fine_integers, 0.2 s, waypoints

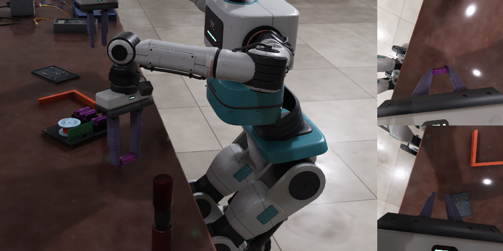R 451 -346 127, 1 -1 -100, 96 28 0, 32. L 447 410 91, 0 0 -100, 83 55 0, 50. Base. Camera 589 1675 758, -20 -88 -42, -98 21 4
45109,-34590,12718,18829,25016,-75,3217,44743,40996,9050,-14879,-27666,-80,4955,0,0,0

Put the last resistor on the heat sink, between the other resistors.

45124,-34602,12705,18831,25020,-59,3217,45420,35773,10049,-14787,-27786,16,3757,0,1,0
